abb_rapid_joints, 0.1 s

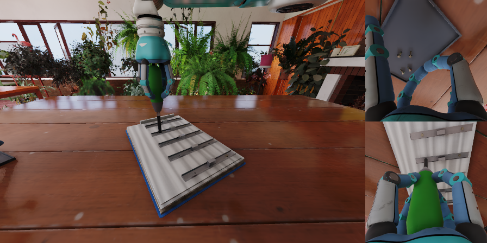R joints 93 40 -75 89 -84 89 22, 495 -107 142, 1 0 -100, -70 -71 0, 26, tips 0 -20 122, 20 0 122, 0 19 122, -21 0 122. L joints 77 64 -81 85 -87 75 -100, 527 348 31, 0 0 -100, -73 -69 0, 0, tips 0 5 111, 83 0 119, 0 -6 111, -83 0 119. Torso joints 350. Base. Head -24 25. Camera 163 -37 213, 83 -36 -42, -40 -92 0
T_ROB_R: MoveAbsJ [93.4,40.3,-75.2,88.8,-84.4,88.7,22.4], vmax, fine, tool0;
T_ROB_R: g_MoveTo 26.2;
T_ROB_R: Set_thumb [0.0,-20.3,121.9];
T_ROB_R: Set_index [20.1,0.0,122.1];
T_ROB_R: Set_middle [0.0,19.2,122.4];
T_ROB_R: Set_ring [-20.6,0.0,122.0];
T_ROB_L: MoveAbsJ [76.7,63.8,-81.1,84.9,-87.4,75.0,-100.0], vmax, fine, tool0;
T_ROB_L: g_MoveTo 0.0;
T_ROB_L: Set_thumb [0.0,5.3,110.9];
T_ROB_L: Set_index [83.4,0.0,118.6];
T_ROB_L: Set_middle [0.0,-5.7,110.9];
T_ROB_L: Set_ring [-82.8,0.0,119.0];
Set_torso [350.1];
Set_base [0.0,0.0,0.0];
Set_head [-23.8,25.0];

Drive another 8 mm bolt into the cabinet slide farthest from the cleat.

T_ROB_R: MoveAbsJ [93.1,40.4,-75.2,88.9,-84.5,88.5,22.4], vmax, fine, tool0;
T_ROB_R: g_MoveTo 11.5;
T_ROB_R: Set_thumb [1.0,9.8,100.9];
T_ROB_R: Set_index [-20.9,0.0,88.1];
T_ROB_R: Set_middle [4.0,-20.8,89.4];
T_ROB_R: Set_ring [18.4,-1.0,90.0];
T_ROB_L: g_MoveTo 0.5;
T_ROB_L: Set_thumb [0.0,-0.5,106.7];
T_ROB_L: Set_index [84.5,0.0,118.2];
T_ROB_L: Set_middle [0.0,5.4,101.8];
T_ROB_L: Set_ring [-84.5,0.0,117.5];
Set_head [-23.9,25.0];
